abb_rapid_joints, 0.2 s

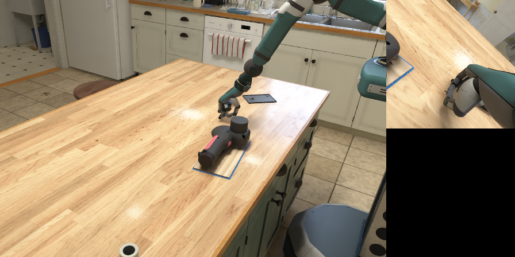R joints -19 61 93 0 12, 596 212 24, -22 6 -97, 97 16 -20, 0, tips 18 40 107, 20 50 107, 7 44 66. Torso joints 698. Base. Camera 78 1395 653, 45 -76 -47, -85 -52 4
MoveAbsJ [-19.4,61.1,93.3,-0.2,12.0], vmax, fine, tool0;
g_MoveTo 0.0;
Set_thumb [17.7,39.7,107.0];
Set_index [19.6,50.1,106.9];
Set_middle [6.8,44.3,65.7];
Set_torso [697.8];
Set_base [0.0,0.0,0.0];

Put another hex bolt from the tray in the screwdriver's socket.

MoveAbsJ [-18.5,60.7,104.2,-20.1,11.6], vmax, fine, tool0;
Set_thumb [17.7,44.5,104.1];
Set_index [19.8,48.2,106.3];
Set_middle [6.7,44.4,65.0];
